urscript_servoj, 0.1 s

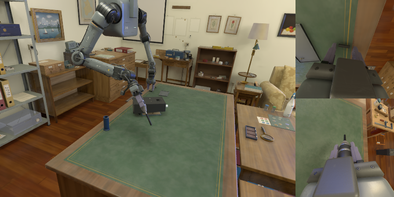R joints -31 20 1 115 14 -46 -18, 390 -405 276, 64 -30 -71, 15 -86 49, 37. L joints -25 55 -39 73 -19 -15 -31, 84 494 32, 0 0 -100, -99 14 0, 52. Torso joints 698. Base. Camera 789 -1315 750, -34 85 -40, 92 39 5
servoj([-0.5376, 0.3429, 0.0182, 2.0088, 0.2457, -0.8017, -0.3138]) # right
rq_move(155) # right
servoj([-0.4321, 0.9675, -0.6769, 1.2783, -0.3390, -0.2703, -0.5350]) # left
rq_move(113) # left
set_torso([0.698])
set_base([0.000, 0.000, 0.0000])

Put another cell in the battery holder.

servoj([-0.5385, 0.3429, 0.0183, 2.0108, 0.2464, -0.8015, -0.3141]) # right
rq_move(181) # right
servoj([-0.4018, 0.9400, -0.6882, 1.2295, -0.3424, -0.2595, -0.5614]) # left
set_base([0.000, 0.000, -0.0001])
